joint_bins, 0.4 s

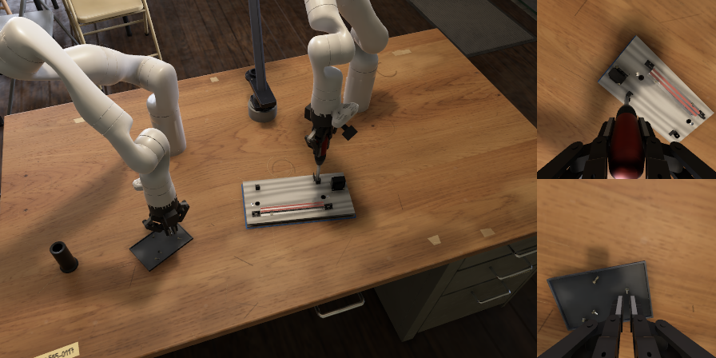R joints -50 50 -60 123 63 48 144, 405 -394 45, 0 0 -100, -26 96 0, 8. L joints 88 34 67 109 -35 61 -37, 356 60 172, 2 1 -100, 50 -86 0, 32. Camera 1155 -357 1109, -60 20 -77, 31 95 0

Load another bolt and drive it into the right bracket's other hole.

131 130 133 129 133 124 119 27 130 125 130 126 131 132 125 0
